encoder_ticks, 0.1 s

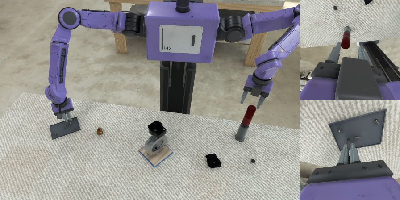R joints 137 60 -13 90 -44 -45 155, 381 -564 40, -5 -2 -100, 49 -87 -1, 9. L joints 170 69 12 128 -44 -93 46, 387 318 260, 0 -2 -100, -37 -93 2, 56. Torso joints 769. Camera 1136 -5 1008, -69 -10 -72, -12 99 -3
3610,2730,1904,3077,1550,1532,3806,9,3980,2831,2186,3505,1547,992,2576,56,769

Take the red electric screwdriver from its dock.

3601,2733,1910,3072,1549,1533,3804,9,3970,2936,2221,3510,1521,871,2649,56,771
